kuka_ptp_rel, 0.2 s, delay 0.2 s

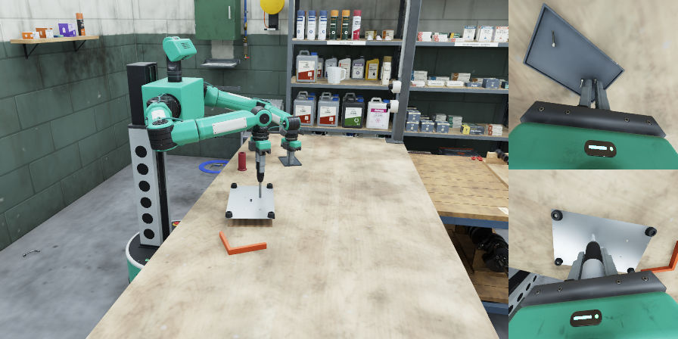R joints 88 67 -81 98 -90 97 1, 572 -437 169, 0 -1 -100, 51 -86 1, 31. L joints 72 26 -80 87 -106 91 107, 632 104 17, -1 0 -100, 75 -66 -1, 8. Torso joints 534. Base. Camera 854 -1918 720, -19 92 -35, 98 20 0

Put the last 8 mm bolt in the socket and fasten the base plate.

R: GRIP(20.9)
L: PTP_REL {A1 -0.11, A2 0.25, A3 0.21, A4 0.17, A5 0.08, A6 -0.32, A7 -0.09}
L: GRIP(11.0)
